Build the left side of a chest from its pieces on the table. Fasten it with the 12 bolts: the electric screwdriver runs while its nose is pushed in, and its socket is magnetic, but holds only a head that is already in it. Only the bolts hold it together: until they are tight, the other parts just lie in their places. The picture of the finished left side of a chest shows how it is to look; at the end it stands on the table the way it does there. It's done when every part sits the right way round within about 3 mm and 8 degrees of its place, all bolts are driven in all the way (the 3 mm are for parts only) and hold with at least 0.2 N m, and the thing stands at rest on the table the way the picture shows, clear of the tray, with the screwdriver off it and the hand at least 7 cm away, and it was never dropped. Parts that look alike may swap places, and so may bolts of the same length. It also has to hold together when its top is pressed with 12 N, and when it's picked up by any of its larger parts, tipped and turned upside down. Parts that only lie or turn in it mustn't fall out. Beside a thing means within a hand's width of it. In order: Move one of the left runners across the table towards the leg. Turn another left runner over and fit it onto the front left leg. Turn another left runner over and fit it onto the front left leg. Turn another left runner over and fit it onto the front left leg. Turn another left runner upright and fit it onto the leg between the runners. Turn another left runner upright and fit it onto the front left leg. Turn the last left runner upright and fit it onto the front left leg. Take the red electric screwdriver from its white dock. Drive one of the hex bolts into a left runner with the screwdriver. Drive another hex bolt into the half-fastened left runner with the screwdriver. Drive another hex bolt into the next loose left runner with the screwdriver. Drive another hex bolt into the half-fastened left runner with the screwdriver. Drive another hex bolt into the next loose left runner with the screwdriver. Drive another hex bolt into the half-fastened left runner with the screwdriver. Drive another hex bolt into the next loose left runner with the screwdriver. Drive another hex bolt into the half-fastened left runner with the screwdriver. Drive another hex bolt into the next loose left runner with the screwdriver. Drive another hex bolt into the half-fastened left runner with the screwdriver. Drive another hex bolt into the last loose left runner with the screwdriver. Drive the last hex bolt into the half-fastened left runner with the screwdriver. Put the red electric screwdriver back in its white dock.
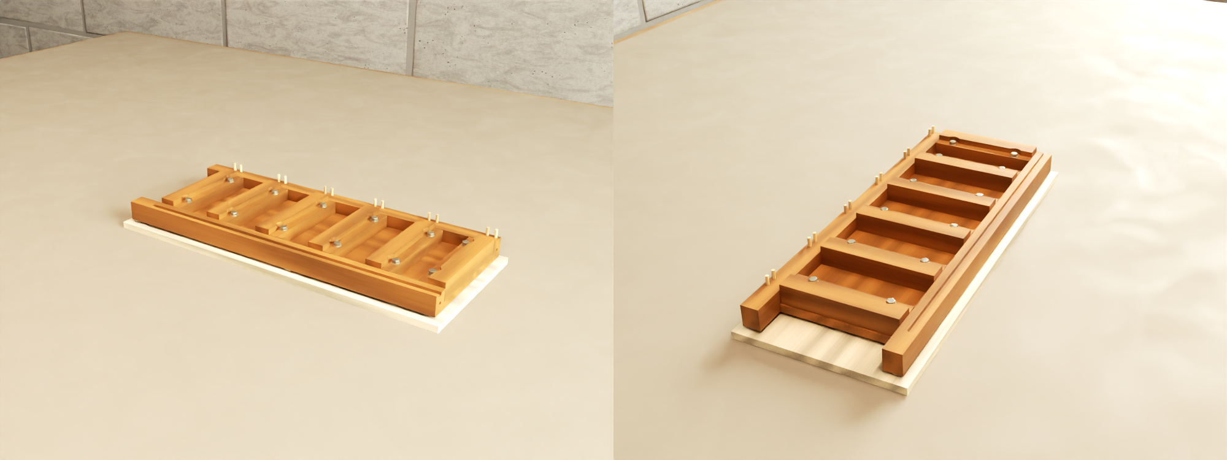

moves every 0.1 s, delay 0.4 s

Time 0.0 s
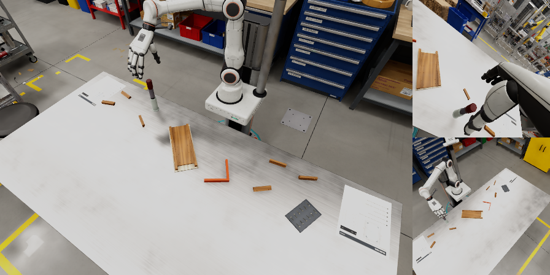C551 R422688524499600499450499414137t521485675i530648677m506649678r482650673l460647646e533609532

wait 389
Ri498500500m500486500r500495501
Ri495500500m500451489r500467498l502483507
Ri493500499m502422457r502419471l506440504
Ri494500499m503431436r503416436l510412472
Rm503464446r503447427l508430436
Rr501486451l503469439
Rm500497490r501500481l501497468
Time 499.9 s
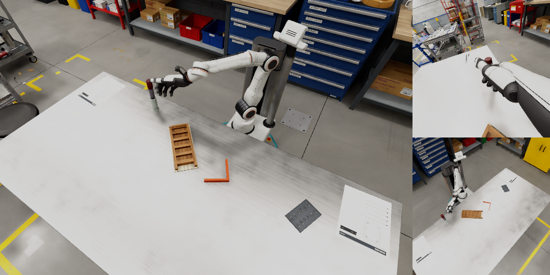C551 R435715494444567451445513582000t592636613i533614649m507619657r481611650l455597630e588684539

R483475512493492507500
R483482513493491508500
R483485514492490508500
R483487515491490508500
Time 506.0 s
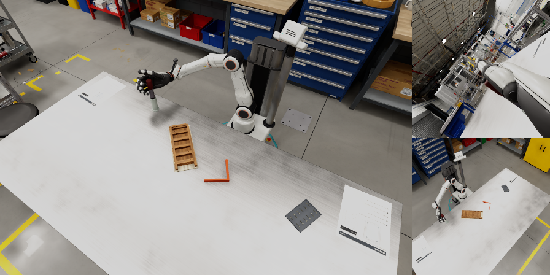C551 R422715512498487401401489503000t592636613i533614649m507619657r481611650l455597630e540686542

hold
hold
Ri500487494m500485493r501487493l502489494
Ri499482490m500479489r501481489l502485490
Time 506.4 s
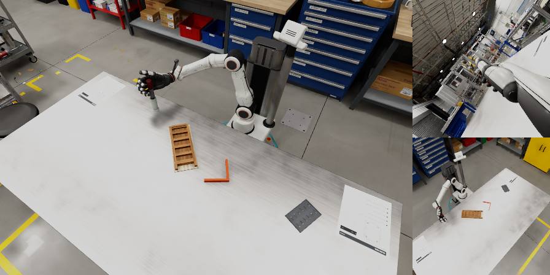C551 R423715512498487401401489503000t592636613i533614649m507619657r481611650l455597630e541686541

Ri499482489m500480489r501481489l502486490
Ri499485488m500483487r501484487l501488489
Ri500487487m500485485r501486486l501490488
Ri500488486m500487485r500488485l501496496
Ri500490486m500490484r500490485l500503504
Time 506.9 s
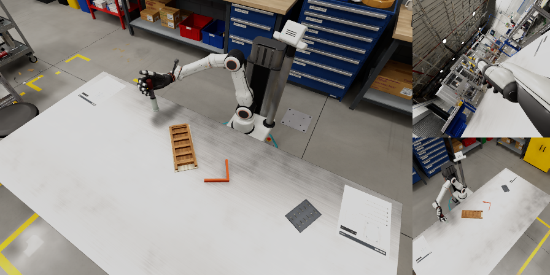C551 R423715512498487401401489503000t592636613i532603643m507606651r482599644l456588624e541686541

Ri500492485m500491484r500492484
R500499499i500492485m501491483r500492484
R499499497i500501502m500490483r500492483
R498499497m500491483r500492483
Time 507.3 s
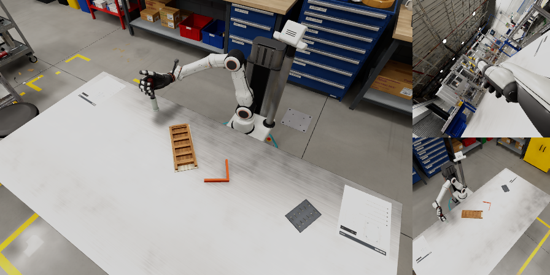C551 R423715512498487401401489503000t592636613i532585627m507586633r483580626l458575612e541686541

R497499497i500500499m499500500r500500501l500498498
R496499497t497501500i500499499m500501500r500500501
R496499496t495502499i500499498m500500499r500501500l500498498
R497499496t493503499i500499498m501500499r500500499l500498497
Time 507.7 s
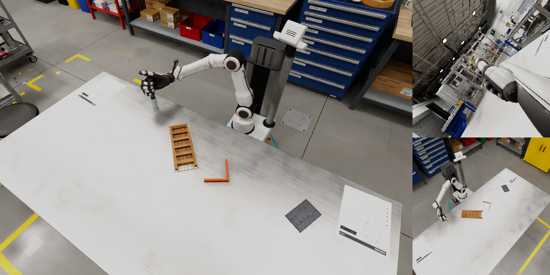C551 R422715511499487401401490502000t592636613i532575613m507574613r483569606l458580618e540686541

Rt493503499m500500498r500500499l500498497
Rt493503499m500500498r500500499l500498497
Rt494503499i500499497l500498498
R501500499t495502499i500499497m500499497r500500498
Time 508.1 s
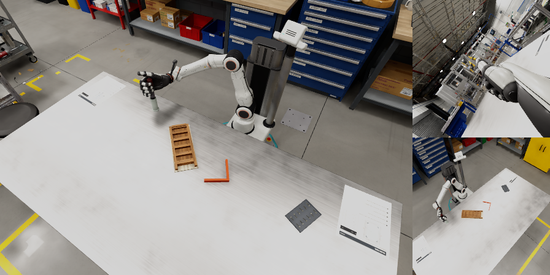C551 R420715509499487401401489503000t589637613i532577616m507571609r483567602l458578616e539687541

Rm500499497r500500498
Ri500499497r500500498l501499499
Rt499500499m500499497r500500498
Ri500499497r500500498
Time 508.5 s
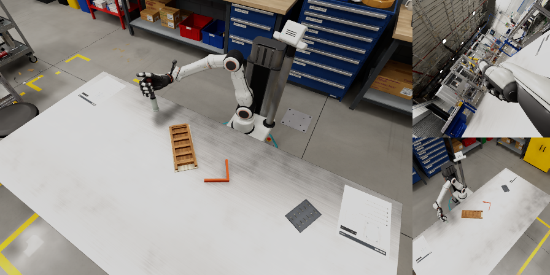C551 R420715509498487401401490503000t581641611i532576613m507570607r483566600l458575612e539686541

Ri500499497m500500497r500500498l500499499
Rm500500497r500500498
Ri500499497r500500498
Rm500500497r500500498l500499499
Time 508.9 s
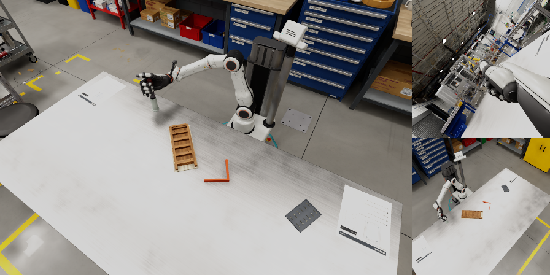C551 R420715508498487401401490503000t577642611i532575609m507568605r483565599l458574611e540686541

Ri500499497m500500497r500500498
Rr500500498l500499499
Rm500500497r500500498l500499499
Ri500499497m500500497r500500498
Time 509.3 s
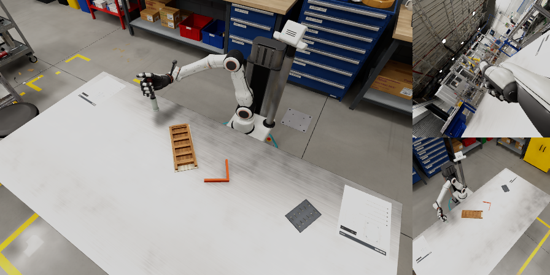C551 R420715508498487401401490503000t577642610i532574607m507568604r483564598l458573610e540686541

Rl500499499
Rm500500497r500500498l500499499
Ri500499497m500500497r500500498
Rl500499499
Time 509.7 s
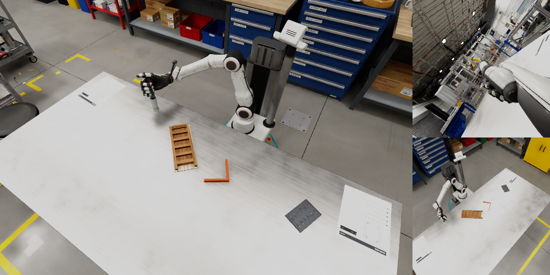C551 R420715508498487401401490503000t577642610i532572606m507567603r483564597l458572609e540686541

Rm500500497r500500498l500499499
Rm500500497r500500498
Ri500499497l500499499
Rm500500497r500500498l500499499
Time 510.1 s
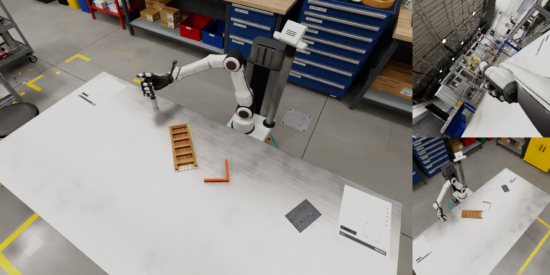C551 R420715508498487401401490504000t577642610i532571605m507566602r483563596l458571608e540686541

hold
Rm500500497r500500498l500499499
Rr500500498l500499499
Rm500500497
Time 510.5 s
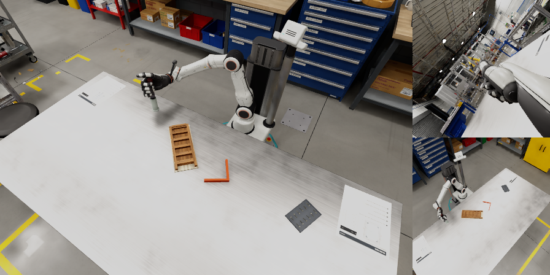C551 R420715508498487401401489503000t577642610i532570605m507565601r483562595l458570607e540686541

Ri500499497m500500496r500500497l500499499
hold
Rl500499499
Ri500500497m500500496r500500497l500499499
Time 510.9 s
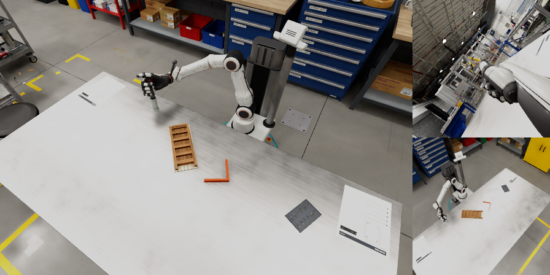C551 R420715508498487401401489503000t577642610i531570604m507564601r483562594l459569606e540686541

hold
Rl500499499
Ri500500497
Rm500500496r500500497l500499499
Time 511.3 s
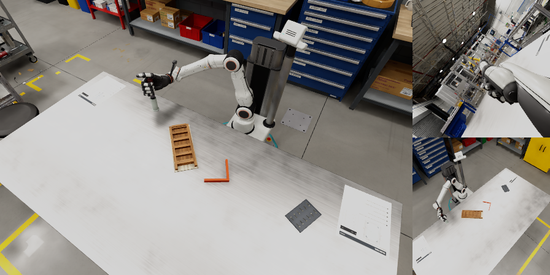C551 R420715508498487401401489503000t577642610i531569603m507563600r483561593l459568605e540686541

hold
Rl500499499
Ri500500497
Rl500499499
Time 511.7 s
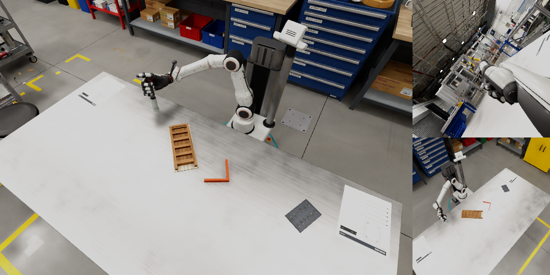C551 R420715508498487401401489503000t577642610i531568603m507563599r483560593l459567604e539686541

hold
Rr500500497l500499499
R501499501
R501494501l501499499
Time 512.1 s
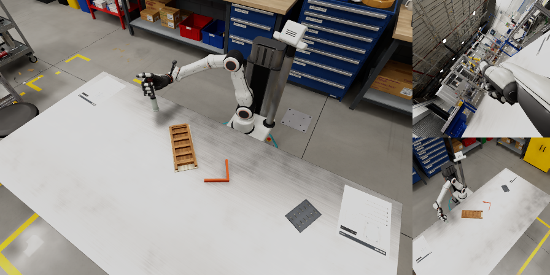C551 R420715508499487401401489503000t577642610i531568602m507562598r483560592l459566603e539686541

R501488501i501500497
R501482501m500501496l500499499
R501479500r500500497
R501478499502500500500i500500497m500501496l500499499
R501480498m500501496
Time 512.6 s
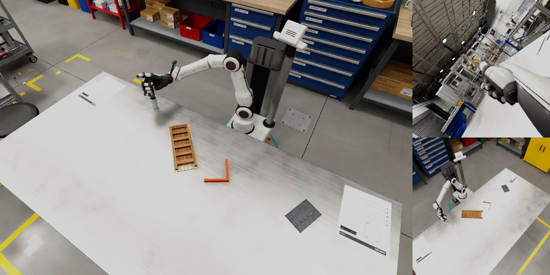C551 R420714508499487401401489503000t577642610i531567602m507561598r483559591l459565602e540686541

R501479498502501501500i500500497m500501496l500500499
R501475497503501501500i500500497m500501496r500500497l500499499
R500471497503500500500
R499468497503500500500i500500497m500501496l500500499
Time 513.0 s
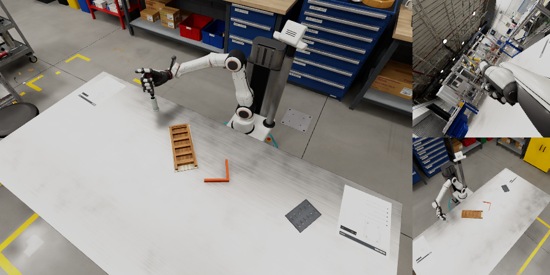C551 R420706509499487401401490503000t577642610i532566601m507561597r483558590l459564601e542685540

R500472497503500500500i500500496r500501497l500500499
R501479497t501500501m500501496
R500487498m500501496r500501497l500499499
R500491499502501501500t502500501
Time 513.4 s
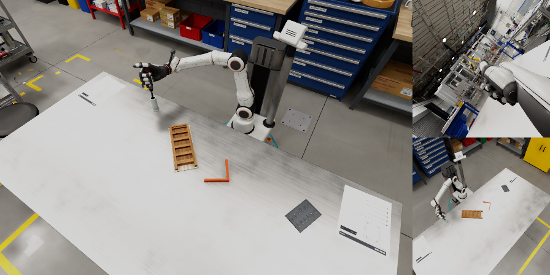C551 R420696508498489401401490503000t577642610i532565600m507560596r483557589l459563600e546684539

R501494499t505498501i500501496m500501496r500500497
Rt508497501l500500499
Rt510496502i500501496m500501496
Rt508496501i500501496r500501497l500500499
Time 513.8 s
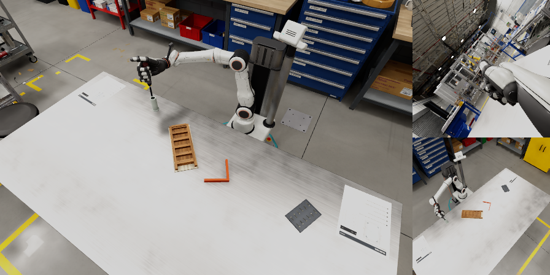C551 R419687506499491400401490502000t578641611i532564600m507559595r484557588l459563599e547684538

Rm500502496l500500499
Ri500501496
Rm500502496r500501497l500500499
R501499500501499500500t495503500l500500499
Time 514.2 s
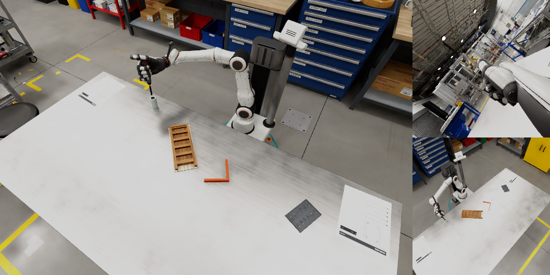C551 R419686506498492400401490503000t589637613i531563599m507558594r484556586l459563598e548684538

Rt491504499i500501496m500502496
Rt490505499m500502496l500500499
Rt495502499r500501497
Rt503499500m500502496l500500499
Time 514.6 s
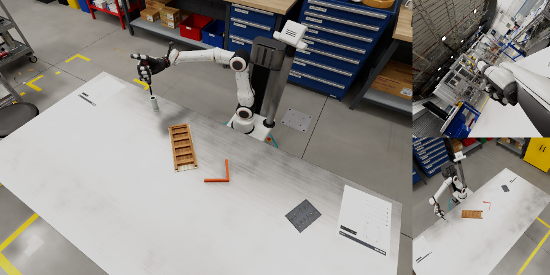C551 R419686506498492400401489503000t591635613i531562598m507558594r484556586l459563597e548684538

Rt508497501l500500499
Rt507497501m500502496
Rt504498501l500500499
Ri501501496r500501497
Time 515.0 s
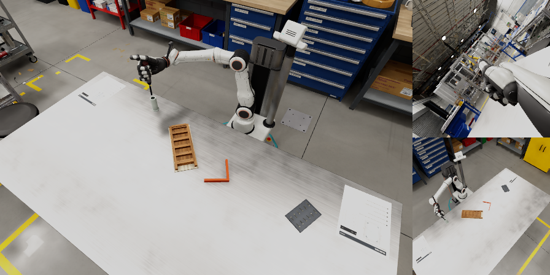C551 R419686506499492400401490502000t583640612i531562598m507557593r484555585l459563596e547684538

Rm500502496l500500499
hold
Ri500501496l500500499
Rm500502495
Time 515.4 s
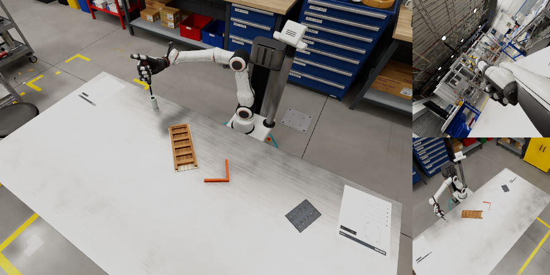C551 R419686506499492400401490502000t591636613i531561598m507557593r484555584l459563595e547684538

Rl500500499
Ri500501496
Rl500500499
Rr500501497
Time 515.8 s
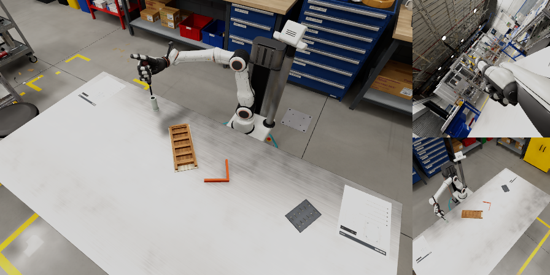C551 R419686506499492400401490502000t592636613i532561597m507556592r484555584l459563595e547684538

Ri500501496
Rl500500499
hold
Ri500502495
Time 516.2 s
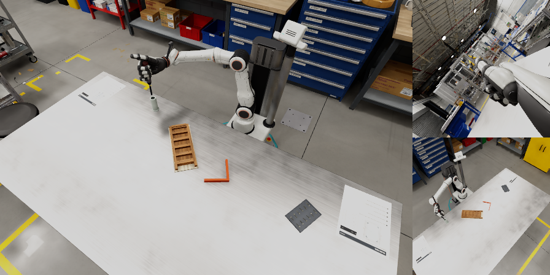C551 R419686506499492400401490502000t592636613i531560597m507556592r484555584l459563594e547684538

Rl500500499
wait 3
Ri501501496l500500499
hold
hold
Rm500502495
hold
Ri500502495
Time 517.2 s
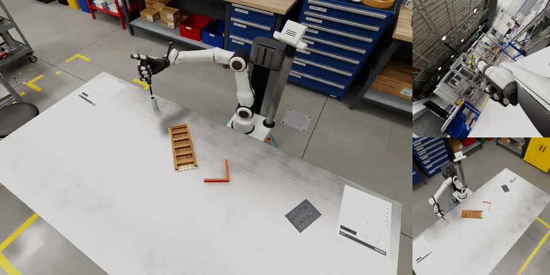C551 R419686506499492400401490502000t592636613i532560596m507556591r484554583l459563593e547684538

Rl500500499
hold
R502494496502500501500r499501497
R502487492503500502500
R504486483504498505500
R507492473507497508500r500501497l500500499
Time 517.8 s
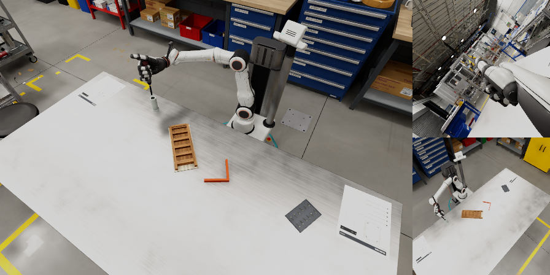C551 R419686506499492400401490502000t592636613i532559596m507555591r484554583l459562593e547684538

R510499464509496510500
R512503458510495513500
R511507457511495513500
R509509459511495513500r500501497
